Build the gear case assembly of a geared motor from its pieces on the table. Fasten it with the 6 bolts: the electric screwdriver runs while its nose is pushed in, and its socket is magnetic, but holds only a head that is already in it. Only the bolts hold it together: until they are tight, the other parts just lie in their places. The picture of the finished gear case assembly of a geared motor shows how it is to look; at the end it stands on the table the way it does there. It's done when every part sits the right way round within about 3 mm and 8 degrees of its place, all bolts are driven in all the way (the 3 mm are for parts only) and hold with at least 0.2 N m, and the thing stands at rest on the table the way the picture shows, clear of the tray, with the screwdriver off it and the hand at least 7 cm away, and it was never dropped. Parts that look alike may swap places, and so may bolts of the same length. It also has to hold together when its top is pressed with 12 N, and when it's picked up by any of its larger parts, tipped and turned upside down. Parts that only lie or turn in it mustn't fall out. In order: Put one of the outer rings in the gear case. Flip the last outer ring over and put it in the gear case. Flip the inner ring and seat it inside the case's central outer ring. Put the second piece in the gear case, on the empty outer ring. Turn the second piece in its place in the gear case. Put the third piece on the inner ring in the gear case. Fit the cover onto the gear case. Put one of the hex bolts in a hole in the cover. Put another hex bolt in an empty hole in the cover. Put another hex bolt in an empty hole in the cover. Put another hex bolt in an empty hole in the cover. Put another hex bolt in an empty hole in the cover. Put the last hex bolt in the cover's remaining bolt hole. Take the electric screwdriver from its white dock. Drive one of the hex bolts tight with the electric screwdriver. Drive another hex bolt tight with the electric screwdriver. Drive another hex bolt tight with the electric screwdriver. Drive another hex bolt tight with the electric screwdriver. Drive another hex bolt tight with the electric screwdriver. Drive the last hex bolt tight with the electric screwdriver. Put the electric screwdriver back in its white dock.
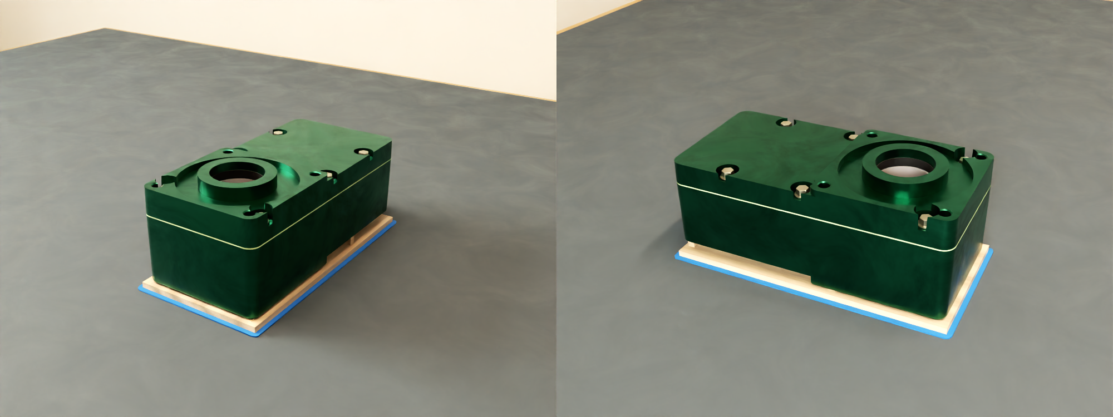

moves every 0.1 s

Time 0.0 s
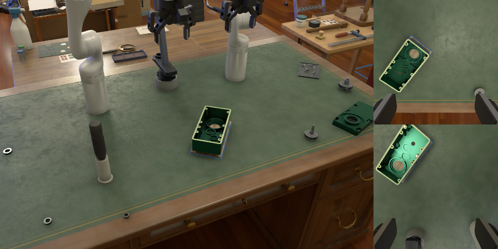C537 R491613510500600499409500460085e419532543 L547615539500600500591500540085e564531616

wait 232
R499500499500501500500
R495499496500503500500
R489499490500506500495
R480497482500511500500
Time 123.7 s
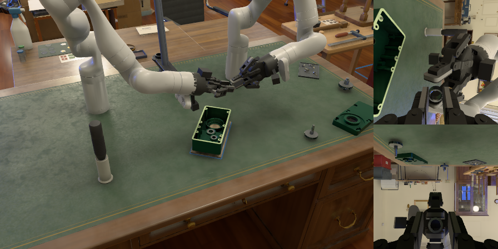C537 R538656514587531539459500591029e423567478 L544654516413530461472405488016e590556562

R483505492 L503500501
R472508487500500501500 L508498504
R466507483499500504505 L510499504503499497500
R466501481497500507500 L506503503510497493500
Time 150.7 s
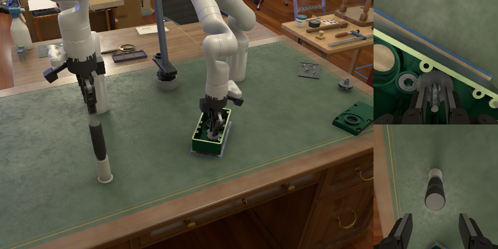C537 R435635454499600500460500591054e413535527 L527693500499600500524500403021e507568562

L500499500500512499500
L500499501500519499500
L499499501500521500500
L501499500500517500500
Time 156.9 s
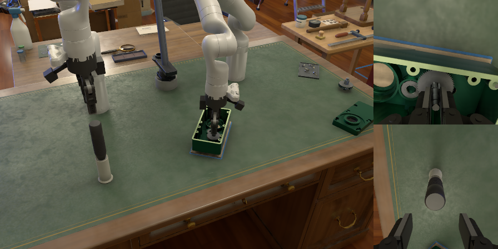C537 R435635454499600500460500591054e413535527 L526692500500600501491501400009e511566562

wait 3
L501499501
hold
hold
L500500500
L500502500
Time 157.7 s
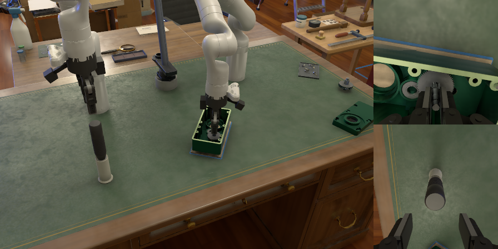C537 R435635454499600500460500591054e413535527 L527692501500600501492501400009e511566562

hold
L500502500500498500500
L500502500500496500500
L501502499500495500500
L501502499500493500500
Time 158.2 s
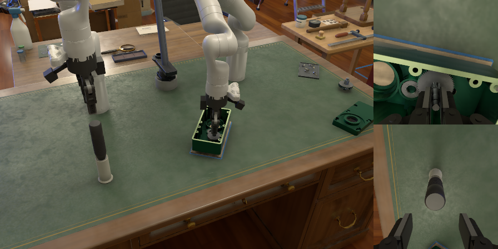C537 R435635454499600500460500591054e413535527 L527692500500600501496501400009e511566562

L501502499500489499500
L500502499500486499500
L500502499500485500500
L501502500499486500500
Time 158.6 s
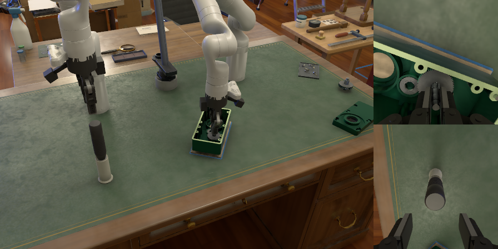C537 R435635454499600500460500591054e413535527 L527692500500600501514501401009e509568562

L501502500499489500500
L500502500500492500515
L500502500500496500511
hold
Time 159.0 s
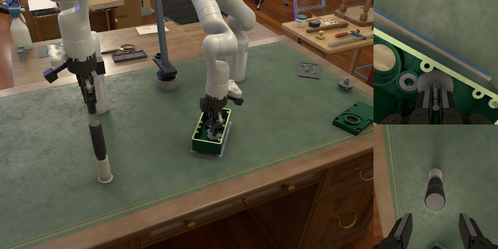C537 R435635454499600500460500591054e413535527 L527692500500600500526500403013e508568562

hold
hold
hold
hold
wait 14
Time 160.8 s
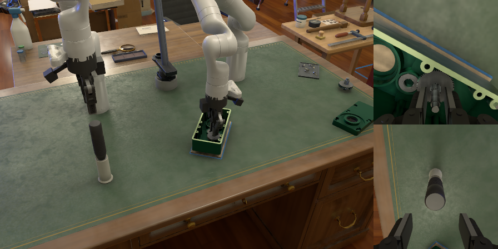C537 R435635454499600500460500591054e413535527 L527693500500600500526500403020e508568562

L500500500501501500500
L500500500501505500500
L501499500500511499500
L500498500500518500500
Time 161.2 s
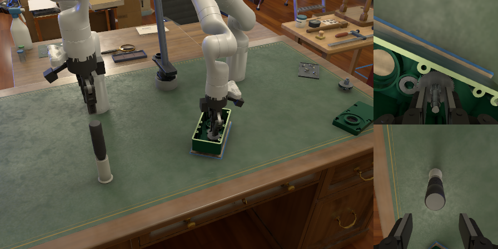C537 R435635454499600500460500591054e413535527 L527692500500600501515501401020e508568562

L500498500500521500500e505496501
L501499500500518500500
L499500501500512500500
hold
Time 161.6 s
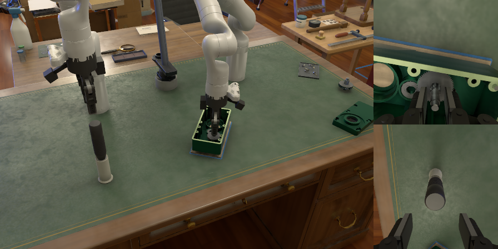C537 R435635454499600500460500591054e413535527 L527692500500600501492501400020e510566562

L499501501500501500479
hold
hold
L500500500
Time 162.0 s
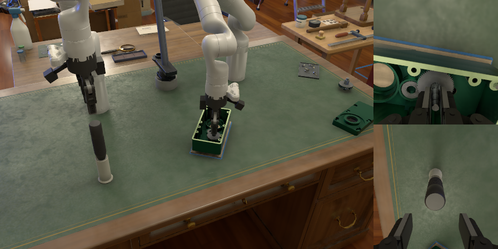C537 R435635454499600500460500591054e413535527 L527692500500600501492501400009e510566562

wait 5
L500499500
L500499501
hold
L500500501
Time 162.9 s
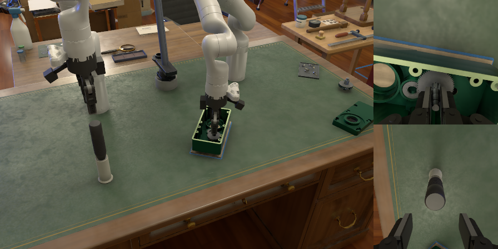C537 R435635454499600500460500591054e413535527 L527692501500600501492501400009e510566562

L500501500
L500502499
L500502499500499500500
L500502499500497500500
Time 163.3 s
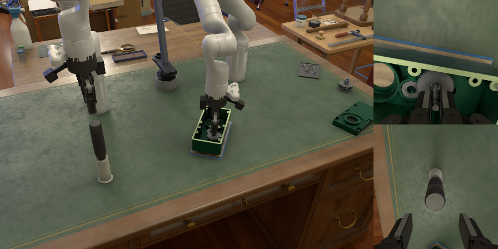C537 R435635454499600500460500591054e413535527 L527692500500600500493501400009e510566562

L501501499500494500500
L501501499500492500500
L501501499500488500500
L500501499500486500500
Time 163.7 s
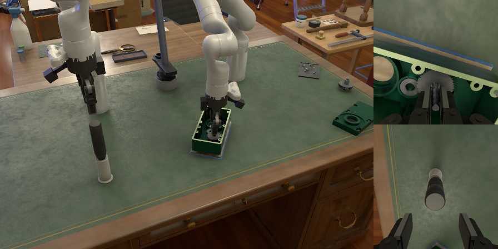C537 R435635454499600500460500591054e413535527 L527692500500600501507501400009e510567562

L500501499500485499500
L501501500500487499500
L501501500499489500500
L501501500500493500514
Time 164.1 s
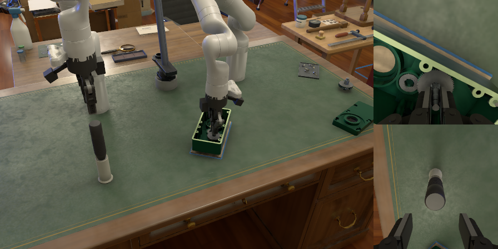C537 R435635454499600500460500591054e413535527 L527692500500600500525500403009e507568562

L501501500500496500511
hold
hold
L499500500
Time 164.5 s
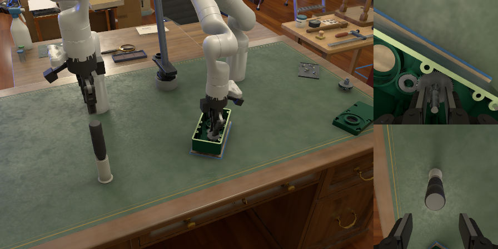C537 R435635454499600500460500591054e413535527 L527693500500600501527501404020e507569562

hold
hold
L500500500
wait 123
L500496500
L500490500
L500477500
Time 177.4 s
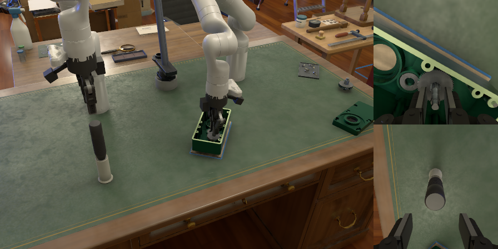C537 R435635454499600500460500591054e413535527 L527691500500600500527500404020e508568563

L502464502
L512462507500499500504
L529473517500497500500e514480516
L544487526501496500500
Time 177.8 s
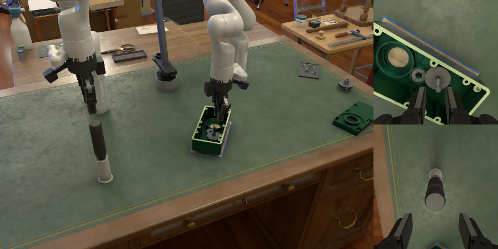C537 R435635454499600500460500591054e413535527 L533677504500600500528500404025e512560570

L549496529500496500497
L549500529500495500500
L548500529500495499500
L549500530500495499500
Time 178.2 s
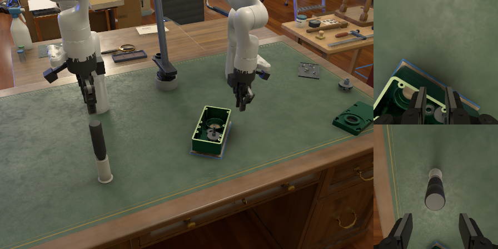C537 R435635454499600500460500591054e412535527 L553676516500600500535500406022e522552573

L549501531501495500500
L549500531501495500503e523490502
L548500530500496499500
L548501529500496499500
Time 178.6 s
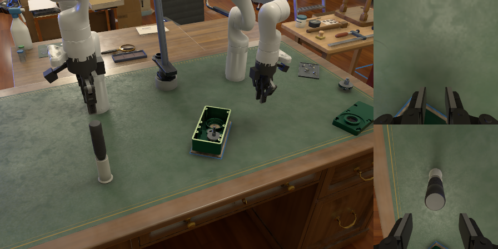C537 R435635454499600500460500591054e412535527 L573676529500600500541500409022e532547575

L548500528500495500500
L547499529500495500500
L548499529501495499500
L548499528501495499500
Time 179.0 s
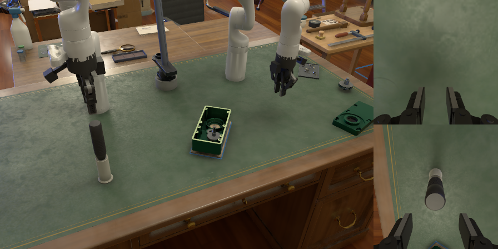C537 R435635454499600499460500591054e412535527 L594676541500600500547500412025e545544574

L549499529500495500500e528500494
L549500529500495500503
L549501529500495500500
L548501529500495499504
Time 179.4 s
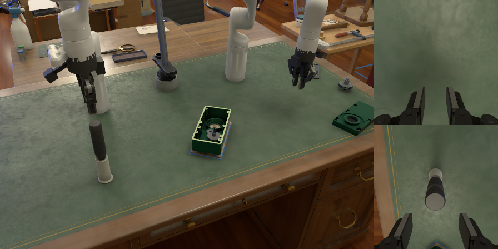C537 R435635454499600499460500591054e412535527 L614676554499600500553501415025e558545572

L548501530500496499500
L547501530500496500500
L548500530500495500500
L548500529500495500500
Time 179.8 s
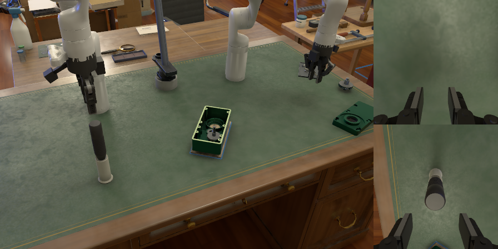C537 R435635454499600499460500591054e412535527 L634677567499600500559501419029e574547570

L550500529500495499500
L550500530501495499505e540513495
L549499530500495500500
L548499529500495500503
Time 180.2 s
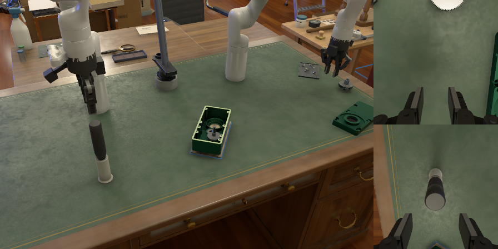C537 R435635454499600499460500591054e412535527 L655677579499600501564501423033e591552569

L549499530500495499500
L546500527500496500500
L543500526500496500500e538517506
L534500521499497499500
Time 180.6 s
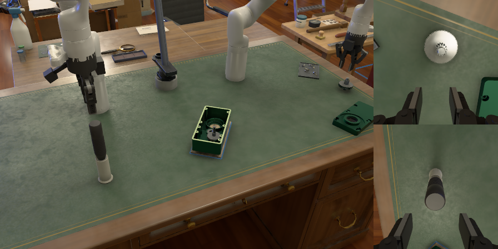C537 R435635454499600499460500591054e412535527 L674676591499600501569501428032e609559571

L524500515500498499500
L513500509
L505501502500499500500
hold
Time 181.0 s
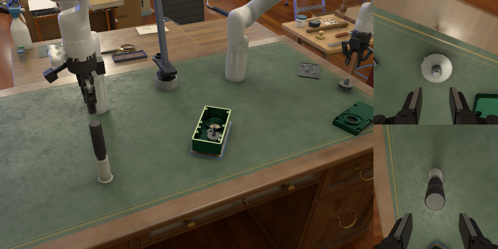C537 R435635454499600500460500591054e413535527 L681676596499600501571501429032e615561573

L500500499
hold
hold
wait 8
L500503500
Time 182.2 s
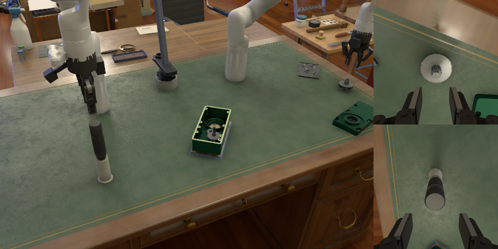C537 R435635454499600500460500591054e413535527 L681676595500600501571501430032e614561573

L500508499
L500517499
L500527499
L499532500
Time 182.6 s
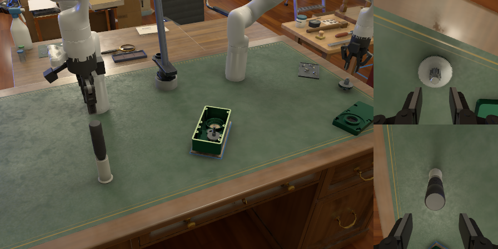C537 R435635454499600500460500591054e413535527 L681683595499600501571501430032e617564572

L500530499
L501524500e509512495
L500519501
L499513501
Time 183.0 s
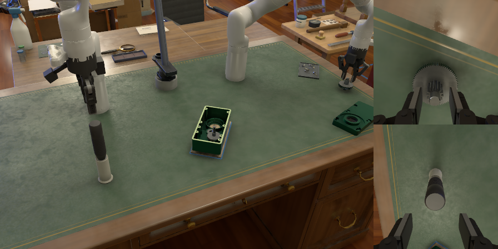C537 R435635454499600500460500591054e413535527 L681694595499600501571501430032e622570570

L500508500
L500505499
hold
hold
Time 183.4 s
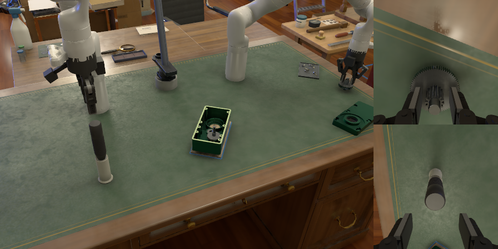C537 R435635454499600500460500591054e413535527 L681697595499600501571501430032e623571570

L500500500500500500468
hold
hold
hold
hold
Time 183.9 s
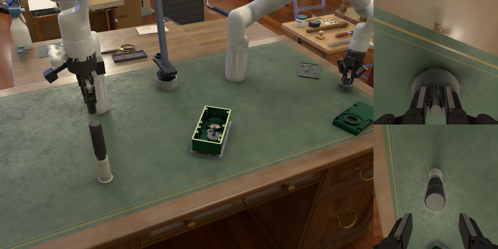C537 R435635454499600500460500591054e413535527 L681697595499600501571501430019e623571570

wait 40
L500498500
L500493500
L497485499500501499500
L489474494500503499500
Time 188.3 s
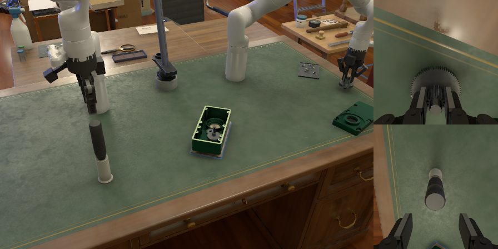C537 R435635454499600500460500591054e413535527 L681694595500600501571501429019e621569570

L477472488500504500500
L466479481500506500500
L457489476500508501500e461480492
L453491474500509501500
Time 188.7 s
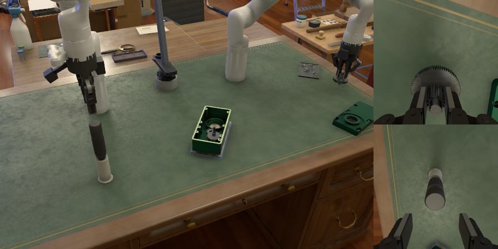C537 R435635454499600500460500591054e413535527 L667686587500600500564500423019e607559569

L453490475500509500500
L452490475500509500500
L451492475501510501500
L452492475501509501500
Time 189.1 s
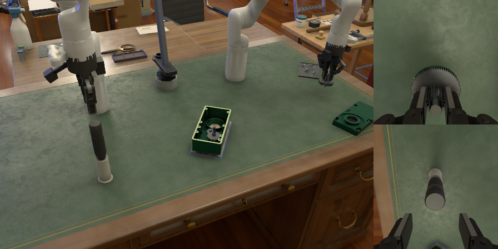C537 R435635454499600500460500591054e413535527 L647682577500600500553500415019e588550569

L452492474500509500500
L452492473500509500500
L452492473500509501500e460490508
L453493474500509501500
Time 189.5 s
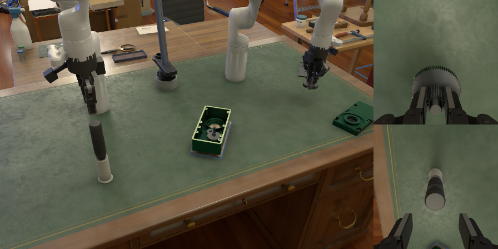C537 R435635454499600500460500591054e413535527 L627679565500600500542500409019e570545573

L453493475500509500500
L453495475500509500500
L453495474500510501500
L453495474500509501500
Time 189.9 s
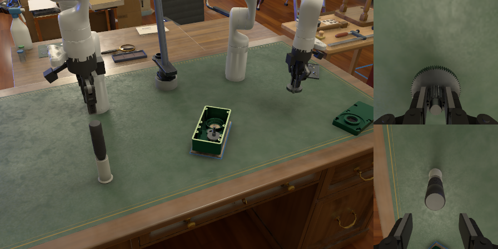C537 R435635454499600500460500591054e413535527 L607677555500600501529500404019e556541578

L452495474500509500500
L452496474500509500500
L453496473500510501500e474501505
L453496474500510501500
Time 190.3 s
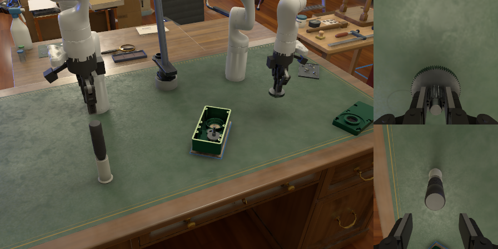C537 R435635454499600500460500591054e413535527 L587675543500600500516500401019e545541582

L452498475500509500500
L451499474500509500500
L451499474500509501500
L451498475500509501500
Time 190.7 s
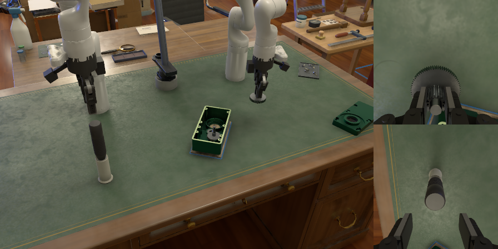C537 R435635454499600500460500591054e413535527 L567675532500600501502501400019e535543582

L452499475500509500500
L452499475500509500500
L453499475500509501500
L453499474499510501500e478512494
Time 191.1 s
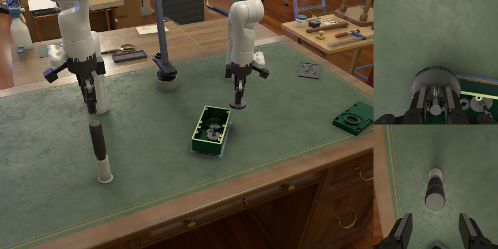C537 R435635454499600500460500591054e413535527 L547674522500600501489501401019e526546580

L454499474499509500500
L455499477500508500500
L462498480500507501500
L474499486500505501500
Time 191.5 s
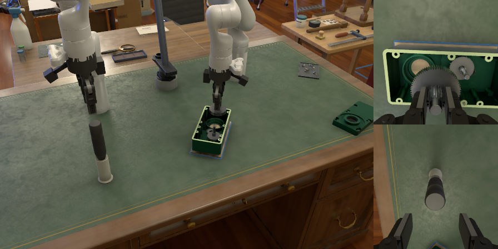C537 R435635454499600500460500591054e413535527 L528674512501600501477501403019e517552577

L486500491499503501500
L495500496
hold
L500498500500500500500
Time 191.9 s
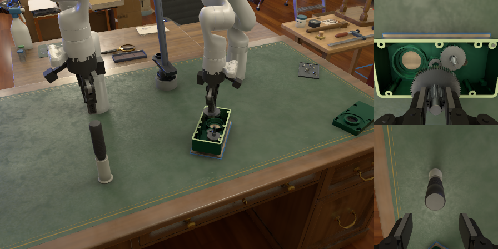C537 R435635454499600500460500591054e413535527 L524675509500600500474500403019e516553576

hold
hold
hold
hold
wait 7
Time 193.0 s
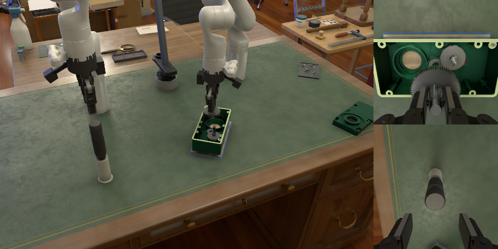C537 R435635454499600500460500591054e413535527 L524674510500600500474500403019e516553576

L500503501497500500500
L501508502494500501500
L501512503491500502500
L501514503489500503500
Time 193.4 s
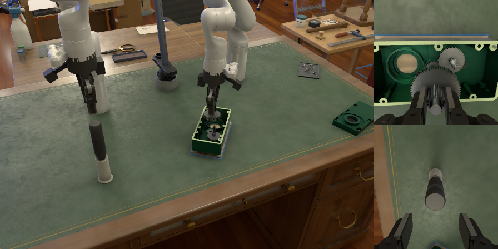C537 R435635454499600500460500591054e413535527 L525679510498600491474491404019e517551579

L500517504491500503500
L501520503494500501500
L501519500
L500519499499500500500
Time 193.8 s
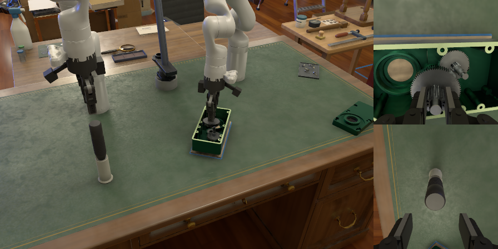C537 R435635454499600500460500591054e412535527 L525687511497599484474483405019e518551578

L500513499
L500507500
L500501499
L501501501
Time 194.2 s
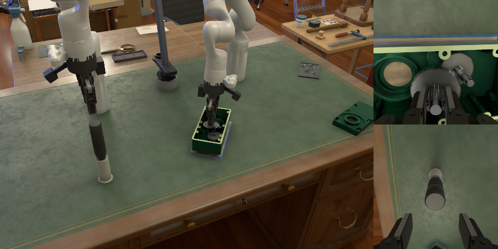C537 R435635454499600499460500591054e413535527 L525690511496599483474483405019e518552575

L501501501
L501500502
L500500502
L500500502
